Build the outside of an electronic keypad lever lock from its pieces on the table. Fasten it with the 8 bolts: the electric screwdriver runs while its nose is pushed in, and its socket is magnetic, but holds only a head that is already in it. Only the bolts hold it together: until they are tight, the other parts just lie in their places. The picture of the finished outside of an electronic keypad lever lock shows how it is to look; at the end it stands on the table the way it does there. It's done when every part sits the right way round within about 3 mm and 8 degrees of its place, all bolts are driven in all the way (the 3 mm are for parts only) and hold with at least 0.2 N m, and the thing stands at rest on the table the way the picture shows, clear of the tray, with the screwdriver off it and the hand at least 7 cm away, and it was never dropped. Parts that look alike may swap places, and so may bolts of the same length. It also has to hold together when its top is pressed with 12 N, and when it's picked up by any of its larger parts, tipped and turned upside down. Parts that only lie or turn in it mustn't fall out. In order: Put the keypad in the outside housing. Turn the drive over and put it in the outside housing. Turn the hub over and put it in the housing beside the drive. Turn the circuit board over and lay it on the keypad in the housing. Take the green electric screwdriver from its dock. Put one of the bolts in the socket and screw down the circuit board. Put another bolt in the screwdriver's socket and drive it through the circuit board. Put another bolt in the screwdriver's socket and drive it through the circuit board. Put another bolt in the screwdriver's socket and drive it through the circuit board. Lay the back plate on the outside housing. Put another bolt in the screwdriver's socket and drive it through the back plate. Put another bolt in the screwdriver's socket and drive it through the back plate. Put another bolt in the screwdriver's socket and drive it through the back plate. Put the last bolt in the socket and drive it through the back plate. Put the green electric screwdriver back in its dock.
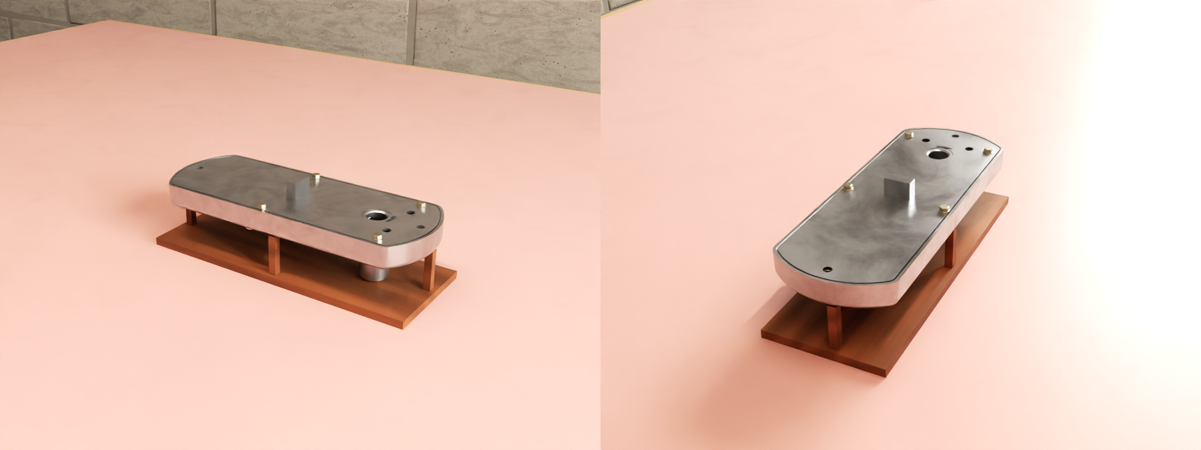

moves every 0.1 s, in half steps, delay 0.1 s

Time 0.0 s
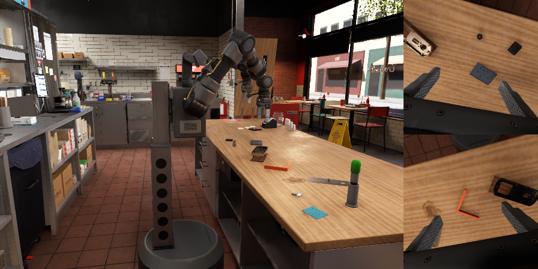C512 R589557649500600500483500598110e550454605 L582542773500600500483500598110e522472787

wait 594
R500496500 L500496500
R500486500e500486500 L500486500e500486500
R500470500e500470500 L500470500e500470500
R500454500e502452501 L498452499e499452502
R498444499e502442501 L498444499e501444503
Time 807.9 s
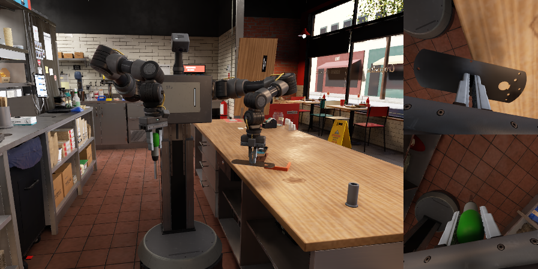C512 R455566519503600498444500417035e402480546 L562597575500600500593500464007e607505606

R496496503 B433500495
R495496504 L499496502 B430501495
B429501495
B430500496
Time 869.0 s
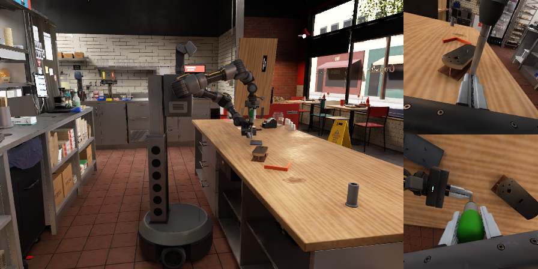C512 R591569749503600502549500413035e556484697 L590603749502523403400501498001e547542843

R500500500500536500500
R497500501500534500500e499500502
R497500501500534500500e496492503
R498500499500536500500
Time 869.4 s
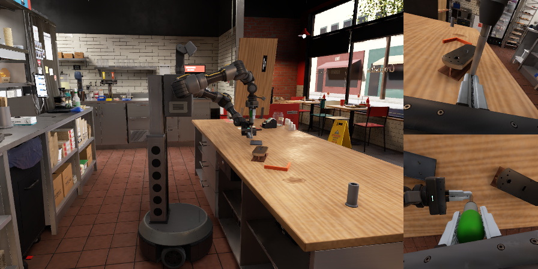C512 R591569749503600501526500404035e557485698 L591604749502523403400501498001e547542843

R498498499500536500500
R500500500500536500500e499500502
R500500500500536500500e495492504
R500500500500536500500
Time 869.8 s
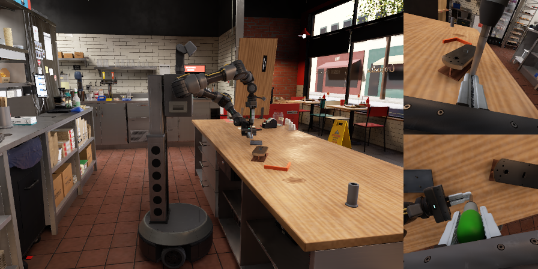C512 R591569749503600500501500400035e556485698 L591603749502523403400501498001e547542843

R497498501500534500500 L498498499
R498498499502534501500
R500500500503536499500e501500498
R501500498502536501500e496494503
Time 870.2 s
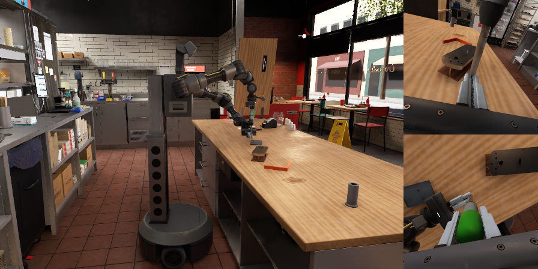C512 R591569749503600499477500403035e556485699 L590603749502523403400501498001e547542843

R500498500500536500500
R500496500500534500500
R498498499501524498500
R498500499501504498500
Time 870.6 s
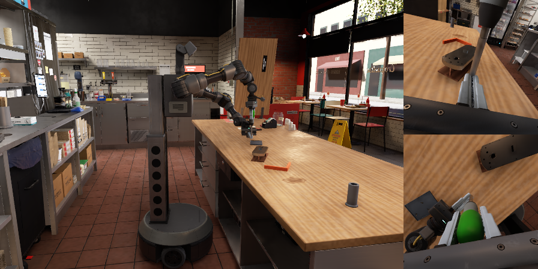C512 R591569749503600498455500411035e556485700 L590603749503522403400501498001e547542843

R498500499500494500500
R500500500
hold
hold
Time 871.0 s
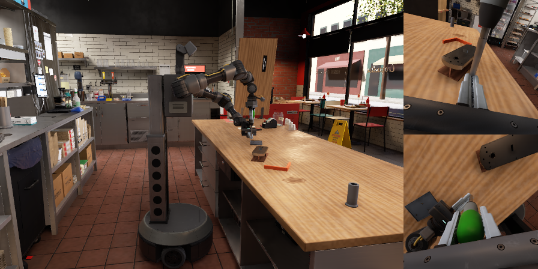C512 R591570749503600498456500410035e556485700 L590603749502523403400501498001e547542843

hold
hold
hold
hold
hold
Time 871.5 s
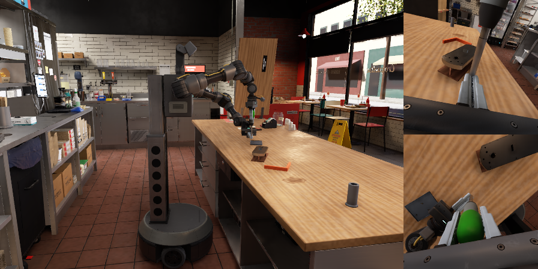C512 R591570749503600498456500410035e556485700 L590603749502523403400501498001e547542843

hold
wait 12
L500500500500500500515
L500500500500500500510
hold
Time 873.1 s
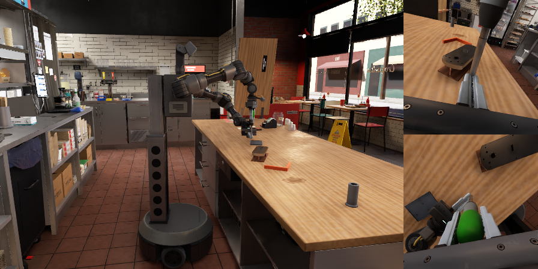C512 R591570749503600498456500410035e556485700 L591603749502523403400501498001e547542843

L498498499
R500496500 L499498502
R499492497 L499496511
R499488490 L502494526503500499500
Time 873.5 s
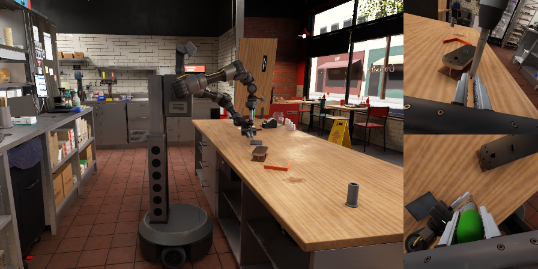C512 R591570749503600498456500410035e556485700 L591603749502523403400501498011e547542843

R498488478 L504494548506500497500
R498488467 L509494562514502492500
R499492452 L516500570526506487500e495450534
R500494438 L522506567537510479500e501440528
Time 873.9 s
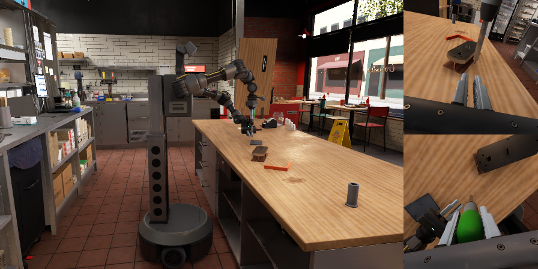C512 R591568744503600498456500410035e557483696 L592602759503529404400504498011e545538848

R499496427e509484425 L525514562547512476500e508434511
R498498424 L530520558554516473500e516430495
R498498424 L535518556556520474500e522432480
R498502424e502496426 L536522559559522475500e527440467
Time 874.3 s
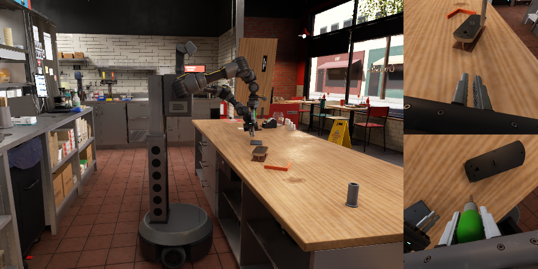C512 R591568730503600498456500410035e558481682 L597605771502557418403520511011e547525851

R501498428 L537518561558524477500e529442456
R501498428 L535514560557528479500
R498504424 L532518563558530482500
R500502425 L536514563559530484500e533458423
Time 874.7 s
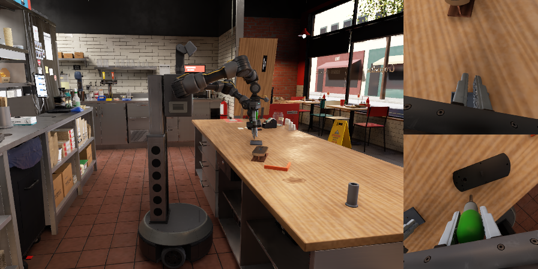C512 R591568716503600498456500410035e559480668 L604609783501583445410525537011e552514843

R499508431 L537516566560532487500
R499516444 L535518565557532492500
R499522461 L533524564551530494500
R499520477 L534524555543524496500
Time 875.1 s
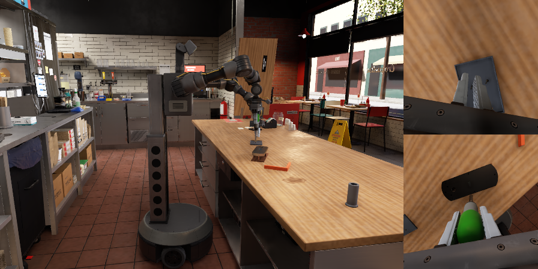C512 R591571703503600498456500410035e558480656 L611612796500598480423512562011e558508827

R499516490 L527530542531518497500
R498512499 L519532528519510499500
R499506502 L511528517510504499500
R497502501 L504518509
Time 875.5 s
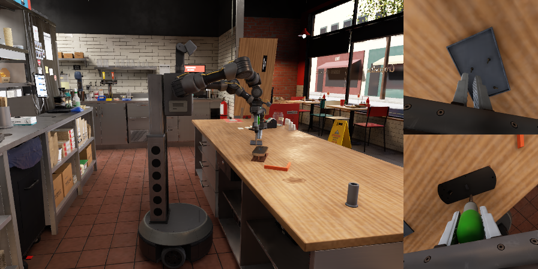C512 R591574701503600498456500410035e558483653 L616618804500600499430501571011e561513814

L501510503
R498498499 L500504500500500500500
hold
L500500500
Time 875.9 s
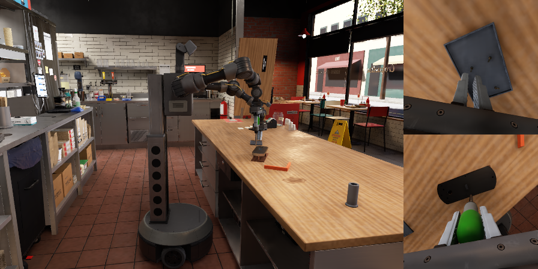C512 R590574701503600498456500410035e558483653 L616620805500600499430500572011e561516813

hold
hold
hold
hold
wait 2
